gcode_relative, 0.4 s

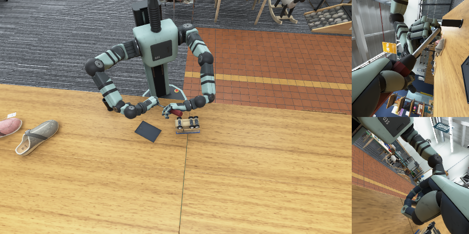R 431 -166 129, -18 44 -88, -30 83 47, 0, tips 15 33 90, 16 44 92, 6 36 58, -9 35 51. L 563 -142 164, 25 -77 -59, 46 63 -63, 0, tips 15 -54 98, 18 -64 105, 4 -33 102, -10 -49 102. Base. Camera 1013 -270 983, -45 18 -87, 40 92 -1

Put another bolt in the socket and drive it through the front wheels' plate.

T1 G91 G1 X1.8 Y-0.9 Z-1.2 A-3.2 B-7.7 C12.3 S0.0
